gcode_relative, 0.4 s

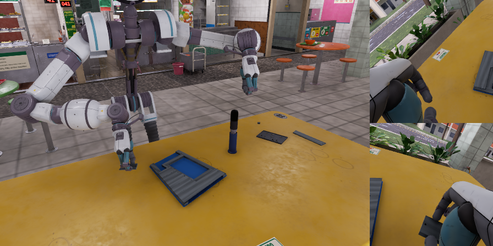R 594 -197 833, 22 12 -97, 89 -43 15, 19, tips 24 31 133, 25 87 135, 9 55 85. L 644 360 1090, 0 1 -100, -94 34 1, 2, tips 24 -42 134, 26 -75 136, 9 -54 92. Base. Camera 1529 -368 1458, -83 38 -42, 43 90 -3

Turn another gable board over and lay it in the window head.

T1 G91 G1 X-8.4 Y62.5 Z-4.8 A-1.1 B-0.5 C15.5 S4.8
T2 G91 G1 X0.0 Y0.0 Z0.0 A0.0 B0.0 C0.0 S2.9
